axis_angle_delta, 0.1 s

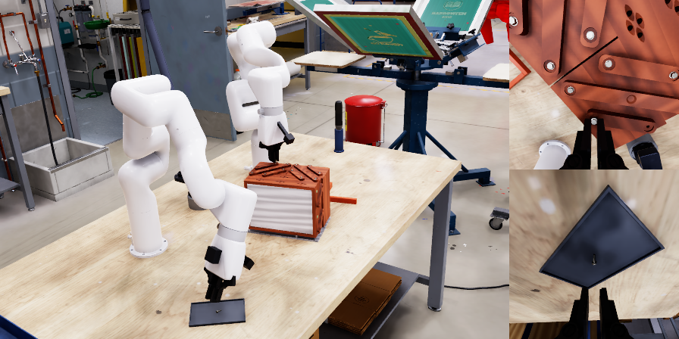R 476 -471 72, -8 -46 -88, 98 -18 0, 12. L 296 78 234, -2 0 -100, -34 -94 0, 6. Camera 1299 -1315 907, -57 72 -39, 80 59 -7

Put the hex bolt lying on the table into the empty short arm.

right position: 0.0 0.0 0.0
left position: -0.4 0.1 -0.1; rotation: -0.16 -0.99 0.00 7.8; gripper: 0.0
